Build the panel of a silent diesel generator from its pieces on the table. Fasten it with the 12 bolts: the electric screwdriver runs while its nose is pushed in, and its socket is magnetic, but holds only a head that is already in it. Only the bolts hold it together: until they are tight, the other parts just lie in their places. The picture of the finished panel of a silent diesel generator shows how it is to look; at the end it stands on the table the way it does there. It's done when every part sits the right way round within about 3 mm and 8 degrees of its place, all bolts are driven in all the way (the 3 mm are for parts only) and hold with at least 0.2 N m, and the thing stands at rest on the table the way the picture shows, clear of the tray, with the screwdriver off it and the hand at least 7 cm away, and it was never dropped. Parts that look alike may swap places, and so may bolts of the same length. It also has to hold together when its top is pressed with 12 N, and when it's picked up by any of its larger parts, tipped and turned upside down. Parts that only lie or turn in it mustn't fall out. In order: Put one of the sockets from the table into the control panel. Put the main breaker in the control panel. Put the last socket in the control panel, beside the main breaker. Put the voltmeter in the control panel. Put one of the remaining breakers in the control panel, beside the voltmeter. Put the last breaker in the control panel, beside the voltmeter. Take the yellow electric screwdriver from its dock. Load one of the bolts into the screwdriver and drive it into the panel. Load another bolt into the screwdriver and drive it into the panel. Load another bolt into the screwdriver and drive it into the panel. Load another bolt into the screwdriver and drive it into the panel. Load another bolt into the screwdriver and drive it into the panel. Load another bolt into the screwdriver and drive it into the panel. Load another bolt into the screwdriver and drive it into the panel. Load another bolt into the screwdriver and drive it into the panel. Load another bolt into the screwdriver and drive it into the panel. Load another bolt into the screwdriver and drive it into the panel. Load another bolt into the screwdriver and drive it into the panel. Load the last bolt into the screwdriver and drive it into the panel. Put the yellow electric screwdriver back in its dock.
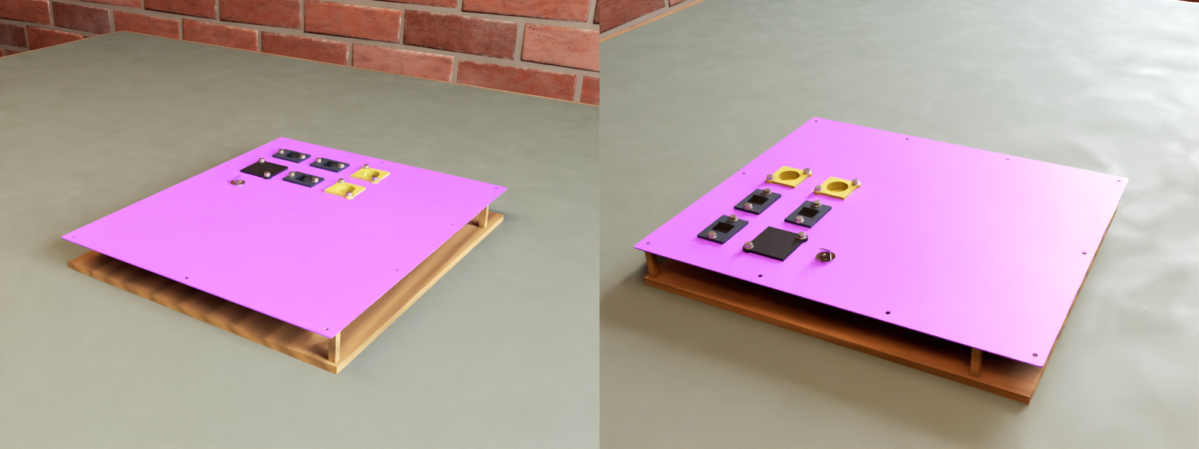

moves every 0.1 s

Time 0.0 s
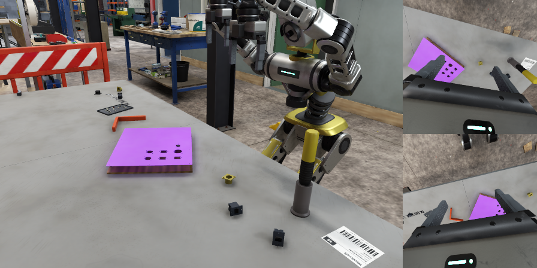C524 R520541563500600500554500416110e523520627 L537548485500600500554500416110e602526483

hold
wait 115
R500497500 L500497500
R500491500e500491500 L500491500e500491500
R500484500e500483501 L500484500e501483499
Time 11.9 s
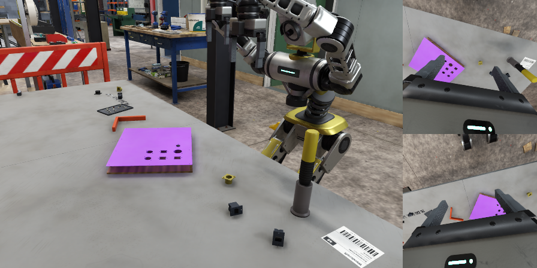C524 R520538563500600500554500416110e523518626 L537546485500600500554500416110e602525484

R500478500e499476501 L500478500e501476498
R500474500e499473500 L500474500e500473499
R500469500e499468500 L500469500e500468499
R500467500e498465501 L500466500e500465498
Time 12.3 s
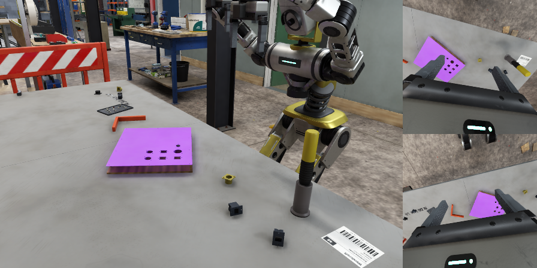C524 R520526563500600500554500416110e524508626 L537534485499600500554500416110e602514485

R500466500e496463502 L500466500e500464495
R500468500e494463503 L499468500e500464492
R500471500e490464503 L499471500e501465490
R500476500e488468503 L499475500e501468487
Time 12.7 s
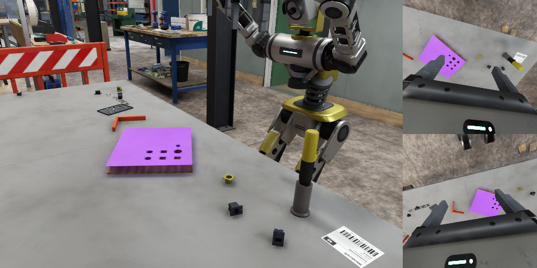C524 R520513563500600499554500416110e526495626 L538521485499600500554501416110e602502487

R500482499e486474503 L499482500e501473486
R500489499e486481503 L499489500e501481486
Re489488503 Le500489488
L499499500
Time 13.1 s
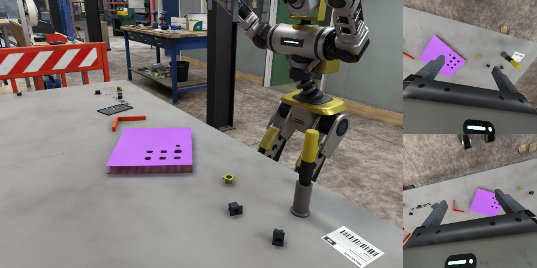C524 R520509563500600500554500416110e524488626 L537516485500600500554500416110e602495484

hold
hold
hold
hold
B500500499
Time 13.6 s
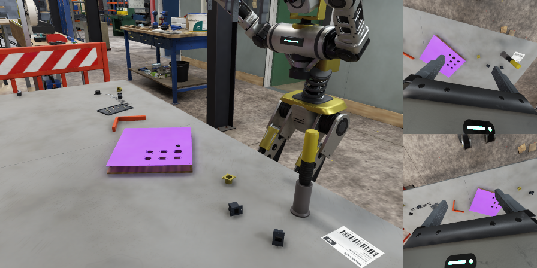C524 R520510563500600500554500416110e523488627 L537517485500600500554500416110e602495483

R499499502 L498500501 B500500494
R499499506500502500500 L495500504500502500500 B500500484
R498500511500503500500 L490500509500503500500 B500500473
R497500515500504500500e501500514 L486499513500504500500 B500500464
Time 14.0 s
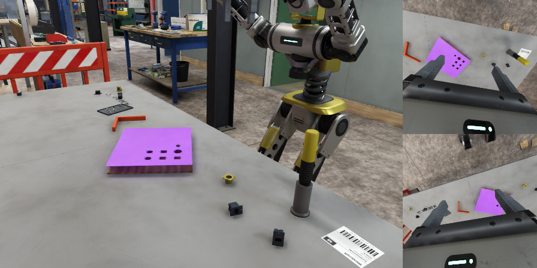C524 R519509571500600500547500412110e525488633 L529517492500600500547500412110e595495486

R497500516500504500500 L485500515500504500500 B500500455
R498500515500504500500e504499515 L486500514500504500500 B500500447
R499500514500504500500 L488500514500504500500 B500500439
R500499514500504500500 L490500514500504500500 B500500432
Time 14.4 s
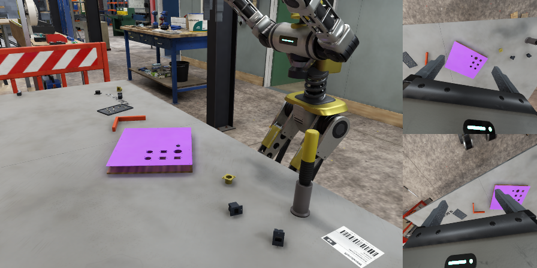C524 R518510591500600500529500404110e535488652 L513517512500600500529500404110e576495498

R501499513500504500500e505500511 L492500513499504500500 B500500427
R502500510500503500500 L493500511499503501500 B500500423
R502500507500502500500 L495499509500502501500 B500500420
R502500506500502500500 L497499507501502500500 B500500418
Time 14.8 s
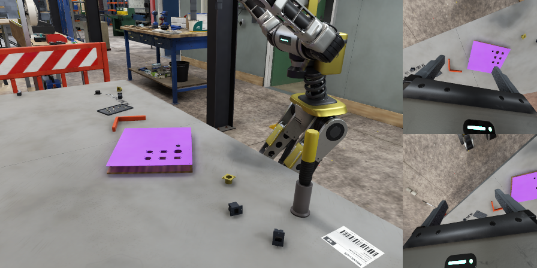C524 R524510621500600500499500400110e555488673 L496517547500600500499500400110e555495516

R501499505 L498500506 B500500418
Re504498501 B500500419
L500500500 B500500421
R500500497 L501499496 B500500425
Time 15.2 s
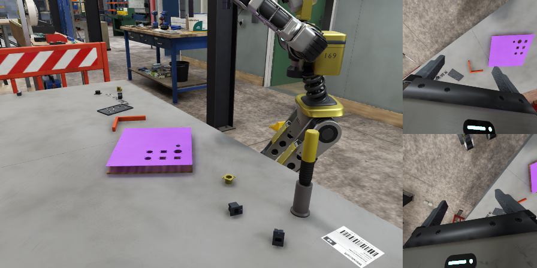C524 R536509643500600500475500403110e579488686 L490517578500600500474500403110e541495535

R498500496500499500500 L501499494500499501500 B500500430
R496500494500498500500 L500500492500498501500 B500500435
R495500493500498500500 L500500490500497500500 B500500442
R494500492500497500500 L499500487500497500500 B500500450
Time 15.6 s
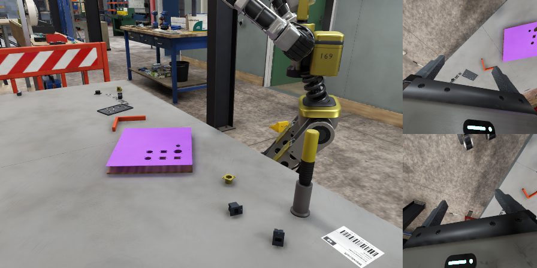C524 R546509655500600500459500409110e598488691 L491517598500600500460500408110e532495547

R492500491500496500500e488501495 L499500485500497500500 B500500459
R491500490500496500500 L498500482500496500500 B500500468
R490500490500496500500 L498500481500496500500 B500500478
R489500489500496500500 L498500480500496500500 B500500488
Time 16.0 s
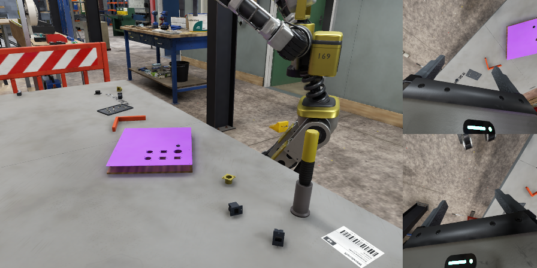C524 R549509657500600500457500410110e604488690 L491517602499600500457500410110e527495548

R489500488500496500500 L498500480500496499500 B504500496
R490500489500496500500 L498500481500496499500 B516500500
R491501493500497500500e489501495 L497501487500497500500 B532500501
R493501498 L496502495500498500500 B546500500
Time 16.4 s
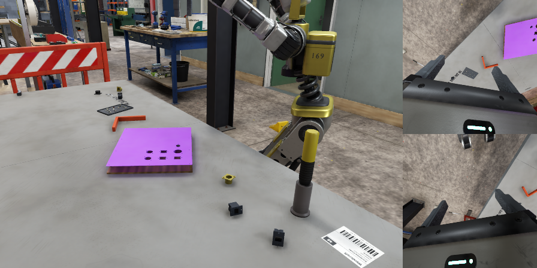C524 R537509656500600500462500408110e594487690 L483516598499600500462500408110e519495544

R496501500500499499500 L497502499 B553500500
L500500500 B553500500
B545500500
B532500499
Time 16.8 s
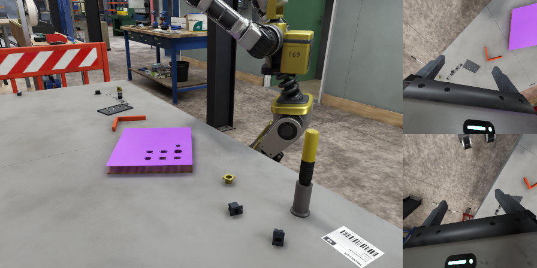C524 R516510665501600500462500407110e573488698 L462517607500600500462500408110e499495552

B516500500
R502499499 B504500504
R500499496 L502499494500499500500 B502500512
R495500493500498500500 L500499488500498500500 B507500522
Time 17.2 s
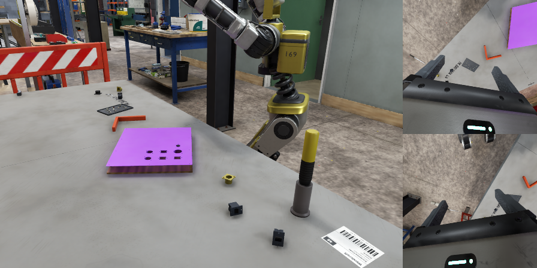C524 R513509663500600500464500407110e567488699 L460516603500600500465500406110e496495552

R490501490500496500500 L497501483500496500500e502497483 B513500532
R488501489500495500500 L497501481500495500500 B517501541
R491500487500496500500 L501500480500496500500 B520501550
R492500487500496500500 L503500481500496500500 B523501558
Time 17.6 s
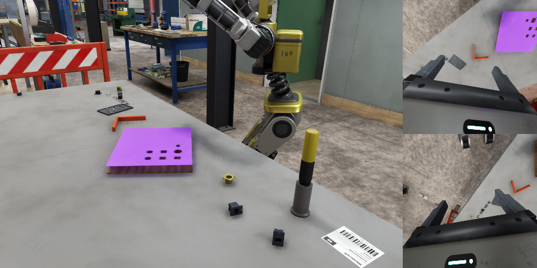C524 R494509650500600500483500401110e545487694 L454517581499600500483500401110e497495536

R493500488500496500500 L502500483500496500500 B525501565
R494500490500496500500 L503500485500496500500 B528502571
R496500490500497500500 L504500486500497500500e506498489 B529502576
R497500491500498500500 L504500489500498499500 B531502579
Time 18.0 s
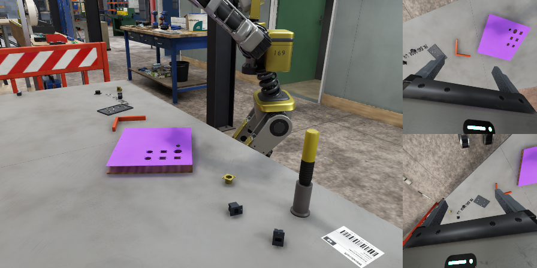C524 R472509627501600500510500400110e513487682 L451517550499600500510500400110e503495516

R498500493500498501500 L503499492501498499500 B531502581
R499500495500498501500 L503500495500498500500 B532503582
R500500496 L502500496 B531503582
B531502581
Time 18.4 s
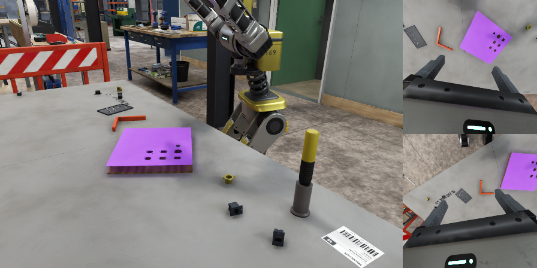C524 R455509599500600500535500406110e482487662 L455517520500600500535500406110e514495499

R500500501 L500500501 B530502578
R499500504500501500500 L498500504500501500500 B528502573
R499500506500502500500 L495500505500502500500 B526502567
R500500508500502500500 L493500506500502500500 B523501561
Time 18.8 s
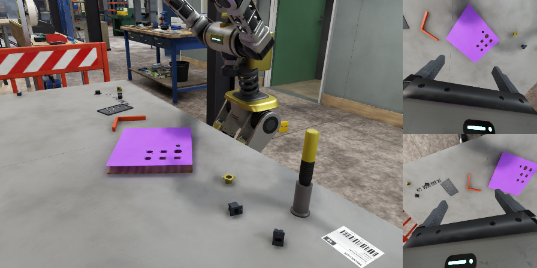C524 R446509576500600500553500415110e458487642 L462517498500600500553500415110e524495489

R499499509500502500500 L492500508500503500500 B521501554
R498500510500503500500 L490500509500503500500 B518501546
R498500512500504500500 L488499509500503500500 B514501537
R497500514500504500500 L486500510500504500500 B510500527
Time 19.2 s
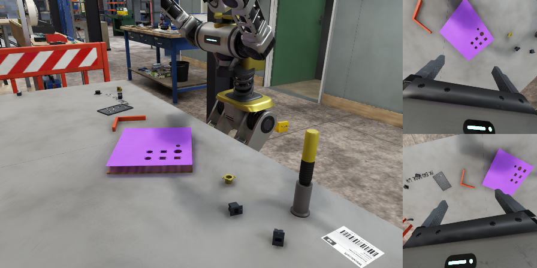C524 R442510564500600501560500420110e445487629 L464517488500600500560500420110e528494486

R497499516500504500500 L485499512500505500500 B506500517
R496500516500505500500 L484500513500505500500
R496500515500505500500 L485500512499504500500
R497500512 L488500510499503500500
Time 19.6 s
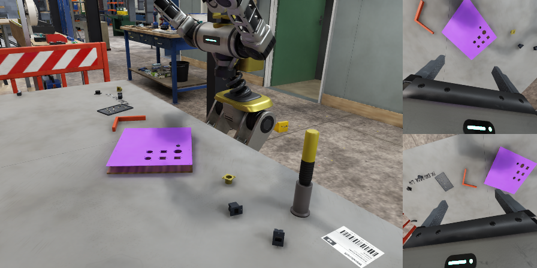C524 R440509568500600500556500417110e442488631 L459517491500600500556500417110e524494489

R498500507500502500500 L492500506500502500500
R499500502 L496500502
hold
hold
hold
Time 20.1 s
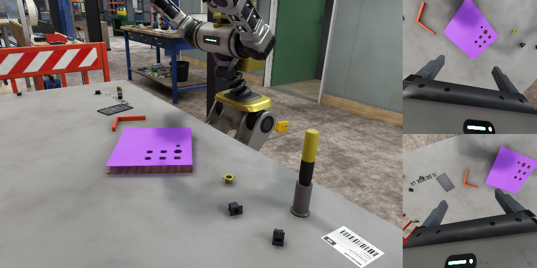C524 R440509570500600500555500416110e442488633 L457517492500600500555500416110e521494491

R500500500
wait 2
B501500500
B507500499
L499500500 B515500498
R498501500 L497501500 B518500498
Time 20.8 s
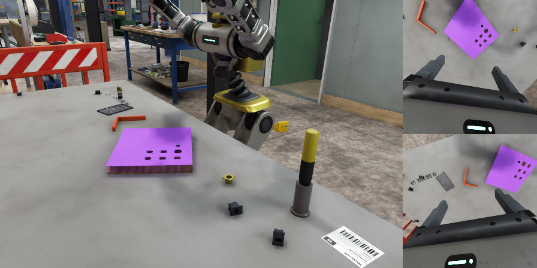C524 R439509569500600500555500416110e439488632 L456516492500600500555500416110e519494490

B511500499
hold
R503498501 L504498501
R502499499
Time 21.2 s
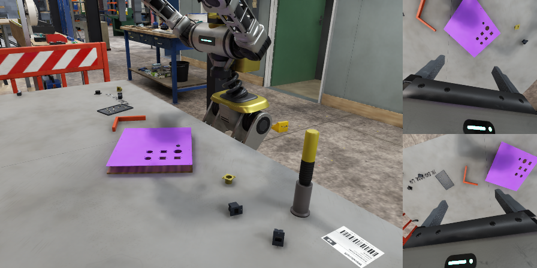C524 R435509567500600500554500416110e437488630 L452516490500600500554500416110e516494488

hold
hold
hold
hold
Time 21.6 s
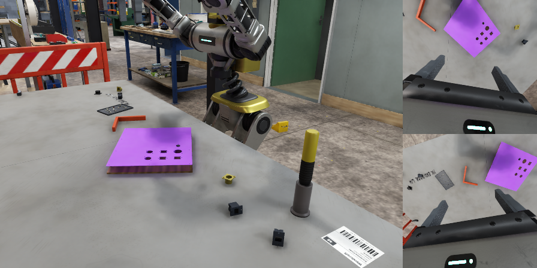C524 R435509567500600500554500416110e437488630 L452517490500600500555500416110e516494488

hold
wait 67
L501501500500499500460
L503504498500496500460e506498497
L507509496500490500460e513496495
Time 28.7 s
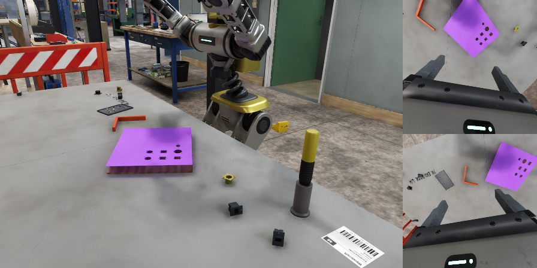C524 R435509567500600500554500416110e437488630 L453518489500600500558500419110e517494488

L514518492500481500500e524494490
L521526487500472500500
L526533483500464500465
L529537480500459500500e537509478
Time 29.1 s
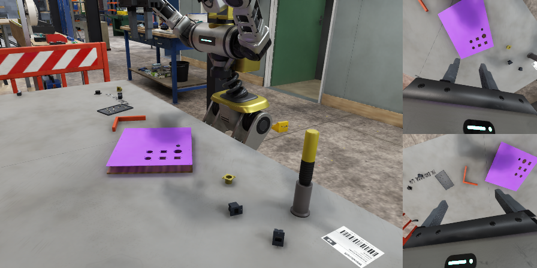C524 R435509567500600500554500416110e437488630 L460528484500600500583499445046e529494481

L530538481500457501500
L532539482501457501500
L533540482501457500500
L533540481500457500500
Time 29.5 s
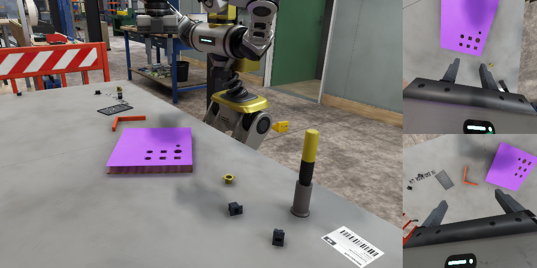C524 R435509567500600500554500416110e437488630 L475547475500600500599500513046e545500472

L531540481500457500500
L530541481500457500500
L530541480500457499500e530529489
L531540480500457500500
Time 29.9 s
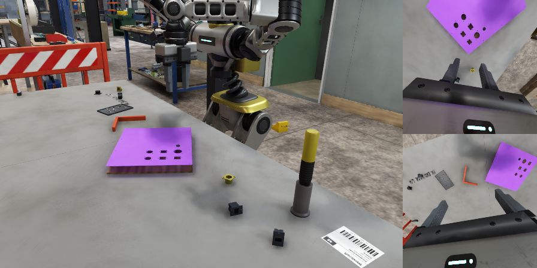C524 R435509567500600500554500416110e437489630 L488564467500600500573500569046e559510467

L531539480500457500500e531537492
L531538481500457500500
L531538481500457499500
L530538482500457500500
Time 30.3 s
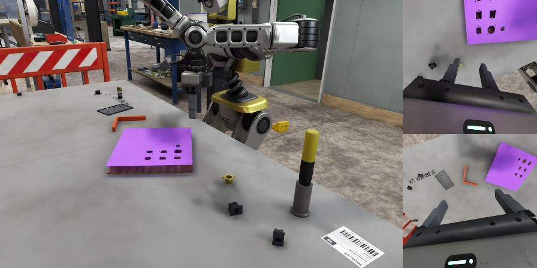C524 R435509567500600500554500416110e437488630 L500579459500600500525500597046e572524465

L531539482500457500500
L531540482500457500500
L530540482500457500500
L529539482500458500500
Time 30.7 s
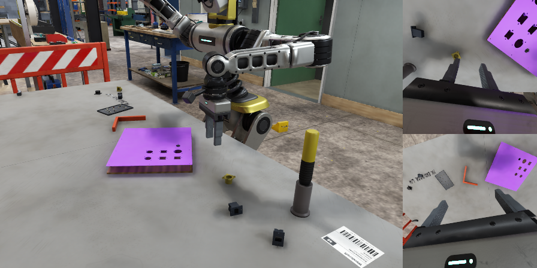C524 R435509567500600500554500416110e437488630 L514598451499600500456499590046e583534468

L527536484500462500500
L525532486500467500500
L518523490500476500500
L511514494500485499500
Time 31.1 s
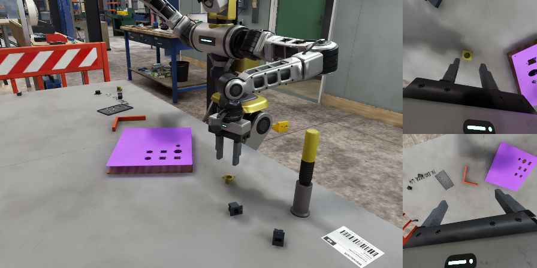C524 R435509567500600500554500416110e437488630 L523610445499600501422499563046e589539471

L505506497
hold
hold
hold
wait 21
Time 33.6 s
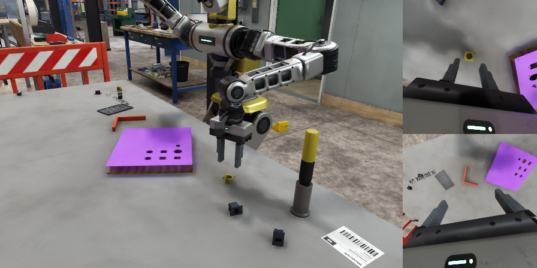C524 R435509567500600500554500416110e437488630 L524610445500600501421500561046e589540471

L500501500500499500494
L500503499
L500507498
L500511498
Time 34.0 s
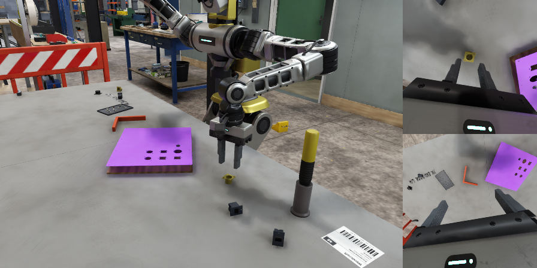C524 R435509567500600500554500416110e437488630 L524611445500600501420500560040e589539471

L500515499
L500517499
L500516500
L500514500
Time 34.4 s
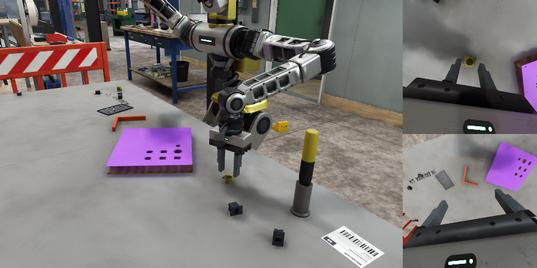C524 R435509567500600500554500416110e437488630 L524619444500600501420500560040e587539469

L500510500
L500506500
L500503500
hold
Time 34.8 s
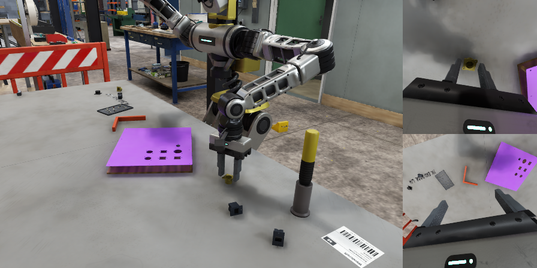C524 R435509567500600500554500416110e437488630 L524622444500600501420500560040e586539469

hold
L500500500499500500486
hold
L500500500500500500500
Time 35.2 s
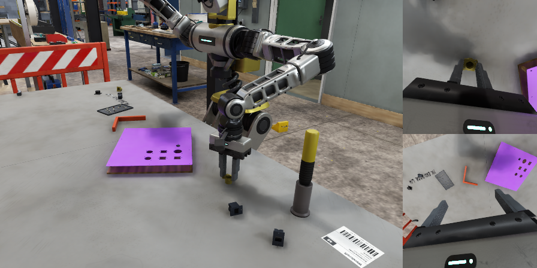C524 R435509567500600500554500416110e437488630 L524622444500600500420500560029e586539469

hold
hold
L500500500500500500497
L500500500500500500490
L500500500500500500490
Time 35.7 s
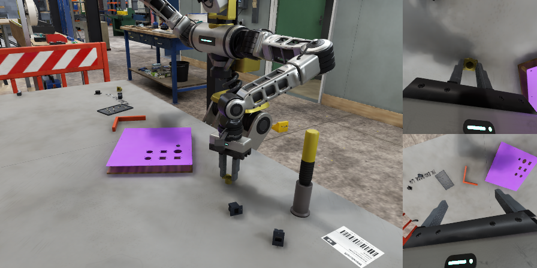C524 R435509567500600500554500416110e437488630 L524622444500600500420500560028e586539469

L500500500500500500490
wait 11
R500501501500501500460e502497502 L500499500
R498505504500503500460 L500496500
R495510509501505500460e502499513 L499491501
R491519517502510500468e504499522 L497484502500501500500
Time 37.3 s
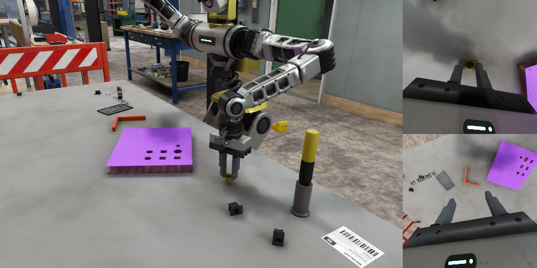C524 R434512569500600501551501414056e438488633 L524620444500600500420500560028e586539469

R488527524502515501500e504500531 L494478504499503500500
R485534532502519501500 L486477508499507500500
R483537536502522501500 L477480512498510500500
R482539536502523501500e496519536 L466488518497514499500e477494489
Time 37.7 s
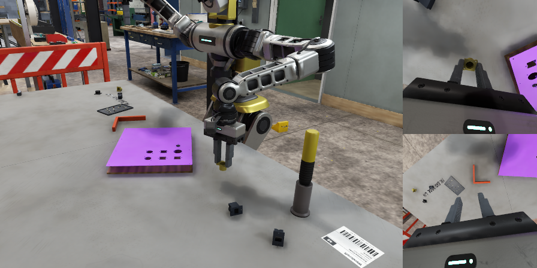C524 R429523579499600504531504405037e437492647 L520612447500600499425501566028e585537469

R482539535502522502500 L458493522497517499500
R483540534503522502500 L456497525497519499500
R483541534503522502500 L454495525496519499500
R484541535503522502500 L454496524496519499500
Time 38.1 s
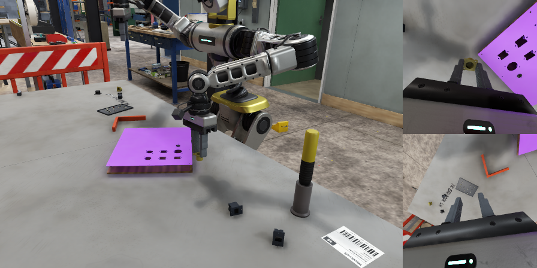C524 R421542596499600508493508401037e436501661 L500609458501600493446507584028e569534463

R485540535502522502500 L454497523496519499500
R484540535502522503500 L455497524497519498500e449489497
R484541536503522503500 L454496526497519498500
R484541536503521503500 L454494526496519498500
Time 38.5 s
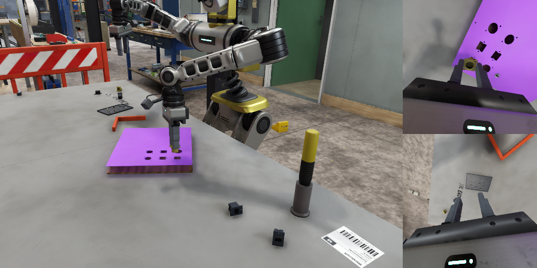C524 R414560611498599512461510408037e437514673 L481607468501599487472512595028e547530462

R483541535502521503500 L455495525496518498500
R483540534502522504500 L460499521497516498500
R483540534503522504500e509534518 L468503517497513498500
R483540534503522504500 L479508511498509498500e474500509
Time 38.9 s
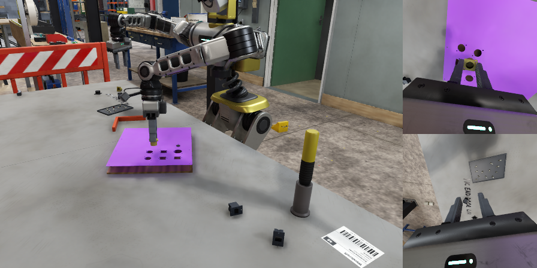C524 R407577626498599516434511426037e441527682 L464607478501598482496518598028e528529466

R483540534502522505500 L488510506499506499500
R484538534502521505500 L495508502
R485538534502521505500 L499507501
R484539534502521505500 L500504500
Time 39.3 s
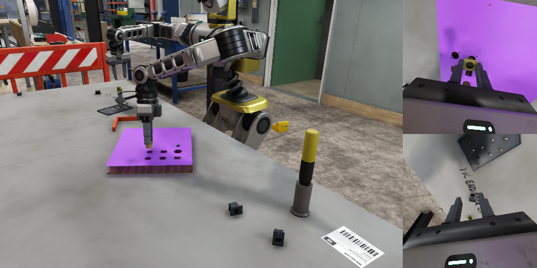C524 R401594641497598520413508451037e446536687 L461610479501598481501519598028e524530468

R483539534502521506500
R485535532502519505500
R487530527502516504500
R491522519501512503500
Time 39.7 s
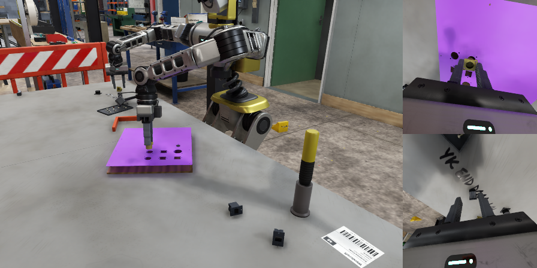C524 R394609654497597523403503477037e448539689 L461611479501598481501519598028e524530468

R494513511501507503500
R498505505
R500502501
hold
